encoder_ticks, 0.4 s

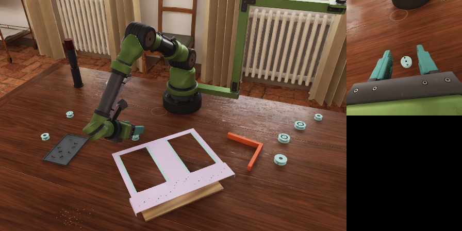R joints 10 51 -5 88 -44 120 -47, 288 -87 817, -83 10 -55, 12 99 -1, 53. Camera 1028 359 1478, -76 -30 -58, -35 93 -1
2159,2623,1994,3054,1550,3418,1511,53

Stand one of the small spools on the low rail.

2163,2649,1994,3045,1553,3418,1510,53
